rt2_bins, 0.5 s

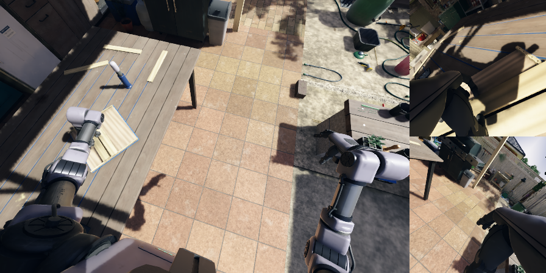R 545 -385 987, 0 1 -100, 98 17 0, 96, tips 15 -12 123, 26 105 124, 5 106 125, -16 106 122, -40 102 103. L 273 717 784, 16 -5 -99, 92 -35 17, 21, tips 15 -22 109, 23 -71 109, 5 -45 63, -12 -43 55, -28 -40 51. Base. Head 20 69. Camera 213 19 1585, 34 12 -93, 33 -94 0

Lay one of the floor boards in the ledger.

0 128 128 128 128 128 128 0 128 128 128 128 128 128 128 128 128 128 128 128 128 128 128 127 128 124 128 128 128 241 128 128 128 128 128 128 128 128 128 128 128 128 128 128 128 128 128 128 128 128
